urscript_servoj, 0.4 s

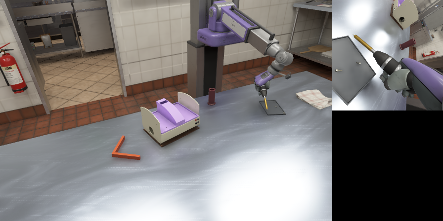R joints -1 75 142 -23 -95 101, 597 -57 48, -20 22 -95, -25 -95 -17, 0, tips 36 65 102, 19 31 76, 5 29 74, -9 26 68, -20 28 64. Torso joints 682. Base. Camera 1528 -959 711, -80 26 -53, 35 93 -6
servoj([-0.0104, 1.3128, 0.142, -0.4011, -1.6614, 1.7678])
rq_move(255)
set_thumb([0.036, 0.065, 0.102])
set_index([0.019, 0.031, 0.076])
set_middle([0.005, 0.029, 0.074])
set_ring([-0.009, 0.026, 0.068])
set_little([-0.020, 0.028, 0.064])
set_torso([0.682])
set_base([0.000, 0.000, 0.0000])

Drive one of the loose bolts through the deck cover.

servoj([0.0233, 1.3264, 0.143, -0.4713, -1.6869, 1.6482])
set_thumb([0.034, 0.072, 0.098])
set_index([0.019, 0.030, 0.052])
set_middle([0.005, 0.029, 0.071])
set_ring([-0.009, 0.029, 0.055])
set_little([-0.016, 0.030, 0.060])
